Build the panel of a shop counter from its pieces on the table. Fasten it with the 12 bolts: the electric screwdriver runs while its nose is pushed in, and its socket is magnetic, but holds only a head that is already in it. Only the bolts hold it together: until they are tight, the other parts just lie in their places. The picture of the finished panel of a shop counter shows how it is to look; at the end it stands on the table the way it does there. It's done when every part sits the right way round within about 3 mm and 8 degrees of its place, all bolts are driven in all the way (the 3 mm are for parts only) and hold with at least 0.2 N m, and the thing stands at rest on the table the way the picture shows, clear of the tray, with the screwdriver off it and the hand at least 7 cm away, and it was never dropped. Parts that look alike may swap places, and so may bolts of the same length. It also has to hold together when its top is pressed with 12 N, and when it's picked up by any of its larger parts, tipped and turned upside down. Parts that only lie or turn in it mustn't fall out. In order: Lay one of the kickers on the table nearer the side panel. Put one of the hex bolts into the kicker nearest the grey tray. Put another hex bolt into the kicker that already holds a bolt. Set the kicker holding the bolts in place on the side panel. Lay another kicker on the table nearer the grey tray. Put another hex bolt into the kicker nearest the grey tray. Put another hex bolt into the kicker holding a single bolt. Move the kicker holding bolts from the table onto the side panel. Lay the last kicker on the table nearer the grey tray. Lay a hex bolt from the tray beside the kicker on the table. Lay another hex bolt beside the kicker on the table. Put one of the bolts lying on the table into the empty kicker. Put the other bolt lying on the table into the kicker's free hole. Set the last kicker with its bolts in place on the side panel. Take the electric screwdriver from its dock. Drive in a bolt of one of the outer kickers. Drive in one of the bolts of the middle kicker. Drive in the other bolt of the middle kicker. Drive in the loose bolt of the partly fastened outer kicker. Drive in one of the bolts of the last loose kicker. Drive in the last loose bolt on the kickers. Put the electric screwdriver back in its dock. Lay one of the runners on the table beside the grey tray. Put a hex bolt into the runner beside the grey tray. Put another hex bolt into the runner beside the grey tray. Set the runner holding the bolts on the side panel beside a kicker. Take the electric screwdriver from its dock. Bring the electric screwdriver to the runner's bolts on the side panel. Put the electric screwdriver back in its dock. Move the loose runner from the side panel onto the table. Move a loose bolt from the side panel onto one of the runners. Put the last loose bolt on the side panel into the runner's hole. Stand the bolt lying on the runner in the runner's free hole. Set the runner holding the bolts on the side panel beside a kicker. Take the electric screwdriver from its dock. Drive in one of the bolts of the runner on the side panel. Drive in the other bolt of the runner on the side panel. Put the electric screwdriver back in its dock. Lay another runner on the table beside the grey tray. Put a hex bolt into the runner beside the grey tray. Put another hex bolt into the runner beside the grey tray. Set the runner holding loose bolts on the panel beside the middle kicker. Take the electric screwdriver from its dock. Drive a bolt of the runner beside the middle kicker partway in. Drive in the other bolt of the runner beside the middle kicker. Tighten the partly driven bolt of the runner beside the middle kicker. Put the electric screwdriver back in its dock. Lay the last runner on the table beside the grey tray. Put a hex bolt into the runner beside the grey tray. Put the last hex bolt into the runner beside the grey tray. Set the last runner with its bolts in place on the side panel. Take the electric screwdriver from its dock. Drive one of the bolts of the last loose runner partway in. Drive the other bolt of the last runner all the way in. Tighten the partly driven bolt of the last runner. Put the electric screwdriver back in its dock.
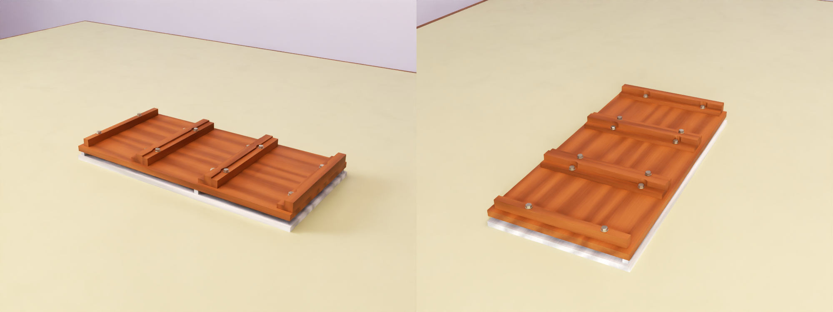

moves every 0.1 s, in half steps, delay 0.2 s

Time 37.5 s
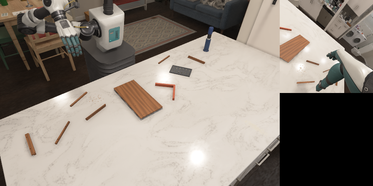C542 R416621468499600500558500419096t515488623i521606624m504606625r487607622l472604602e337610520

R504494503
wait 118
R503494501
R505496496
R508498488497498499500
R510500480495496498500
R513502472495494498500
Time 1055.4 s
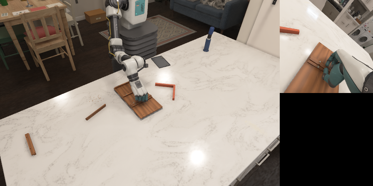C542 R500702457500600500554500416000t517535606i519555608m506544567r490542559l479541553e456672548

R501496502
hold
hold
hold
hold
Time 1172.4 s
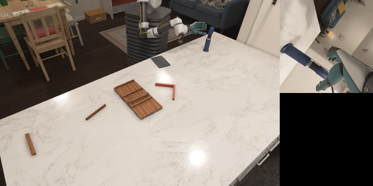C542 R625667617597508477522505597084t515488623i518603625m505571617r487581622l473590608e505681638

Rm501492479r502486460l502475454
Rm501498493l502497472
Rm500499495r500500495l500501491
Rl501500498
Rm500500497l500500499
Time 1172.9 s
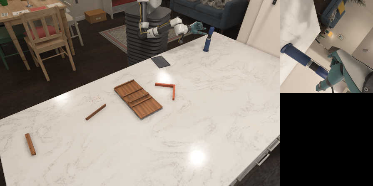C542 R625667617597507477522505597071t515488623i515605624m506544577r490540567l479539561e505681638

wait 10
Rt500506502i500494502
R497496499503502501500t500516501i500484500
R492498493505504502500t500516498i500485500
R488502484511510504500t500511496i500489495
R485504476516516506500t500508491i501488482
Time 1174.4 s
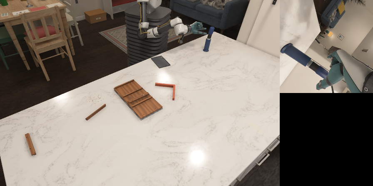C542 R624667617597508477523504597054t515499625i515593626m506544575r490540566l478539560e504681638

R480508472521522508500t501511485i501489484
R478510466524524509500t501511487i501491489
R477510464526526508500t501511491i501490497
R476508463527528510500t500510497i500495500
R477508460527528510500t500505499i500495500
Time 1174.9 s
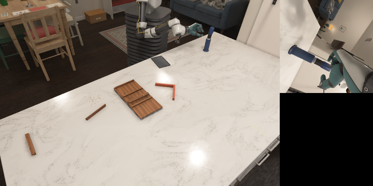C542 R620670609591519464538490592028t516517608i516576608m506544575r490540566l478539560e497679636

R479510459527528510500i500497500
R481512458527528510500
R480512463527526510500
R480510463527526510500i500498500
R480508463527528512500t501504499i501495498m500500498r500500498l501500498
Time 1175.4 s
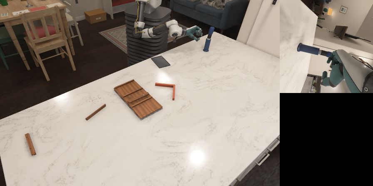C542 R614674598579536451559474576018t516523607i517568608m506544574r490540566l478539560e493679636

R479506459527528512500t501509497i502490496m500500497r500500497l501500497
R479506459528528509500t501511497i502491496m500500497r500500497
R477508460527526510500t500499501i499505502m500500502r500500502l500500501
R477510460527528510500m500500502r500500502
R479510459527528512500m500500502
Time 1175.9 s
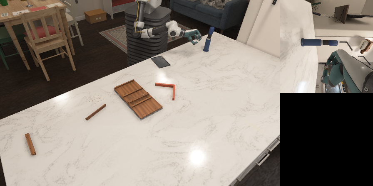C542 R608677587563555446577465553004t517532604i519559604m506543571r490540563l479539557e492678635

R481508458527528510500m500500501r500500501l500500501
R481506458527526510500
R480506456527526510500
R480506456527526510500
R479508455527528512500
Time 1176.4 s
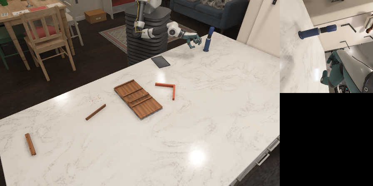C542 R603681577545573449589463526014t517526606i517568608m506543574r490540566l479539560e494676631

R478508457527528512500
R477508460527526510500
R477508460525526511500
R478510457527526510500
R478512457527526512500
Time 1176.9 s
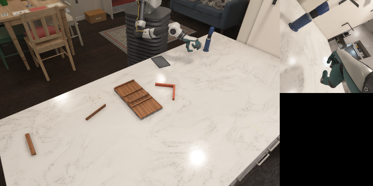C542 R597685566528587459595468496014t517526606i517568608m506543574r490540566l479539560e497672625

R477514456527528512500
R477512456527528512500
R477512456527526510500
R477508456525526511500
R478508457525526511500
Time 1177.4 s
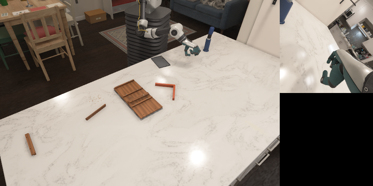C542 R591689555512597477593481468014t517526606i517568608m506543574r490540566l479539560e503668620

R480506461525524511500
R482504466521522508500
R486502474516516506500
R490500483511510504500
R494498492505506502500
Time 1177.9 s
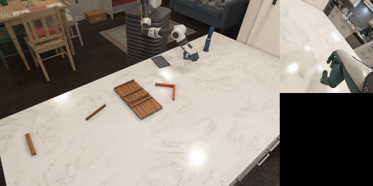C542 R585692545501600498585498447014t517526606i517568608m506543574r490540566l479539560e511663615

hold
R499496503
hold
hold
hold
hold
